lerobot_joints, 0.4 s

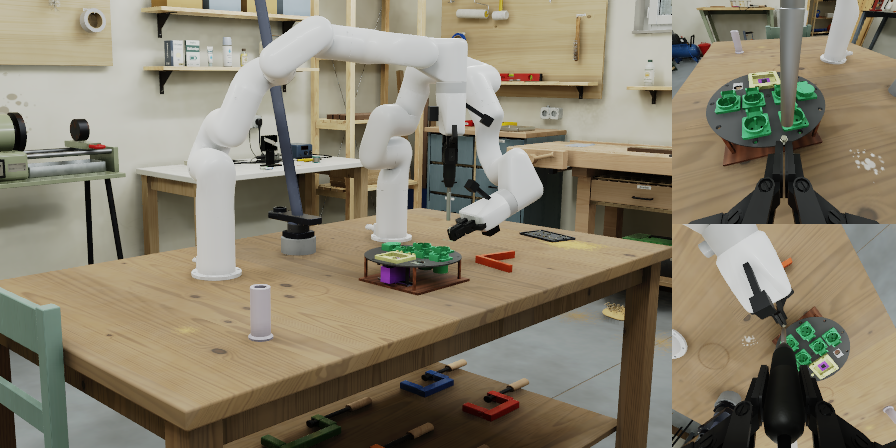R joints 69 24 -25 74 10 83 -4, 435 123 305, 1 0 -100, 75 -66 1, 31. L joints 1 24 -5 126 64 81 -152, 446 151 102, -24 -90 -37, -97 26 1, 2. Camera 1681 -1496 498, -70 69 -18, 70 72 0
{"right_j1.pos": 68.6, "right_j2.pos": 24.3, "right_j3.pos": -24.7, "right_j4.pos": 74.5, "right_j5.pos": 9.9, "right_j6.pos": 83.2, "right_j7.pos": -4.1, "right_grip.pos": 35, "left_j1.pos": 0.9, "left_j2.pos": 23.8, "left_j3.pos": -5.1, "left_j4.pos": 126.4, "left_j5.pos": 64.1, "left_j6.pos": 81.2, "left_j7.pos": -151.7, "left_grip.pos": 2}

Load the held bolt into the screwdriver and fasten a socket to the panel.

{"right_j1.pos": 68.4, "right_j2.pos": 25.1, "right_j3.pos": -24.3, "right_j4.pos": 76.1, "right_j5.pos": 10.1, "right_j6.pos": 80.8, "right_j7.pos": -4.3, "right_grip.pos": 0, "left_j1.pos": 0.9, "left_j2.pos": 23.6, "left_j3.pos": -5.1, "left_j4.pos": 126.4, "left_j5.pos": 64.1, "left_j6.pos": 81.3, "left_j7.pos": -151.6, "left_grip.pos": 0}
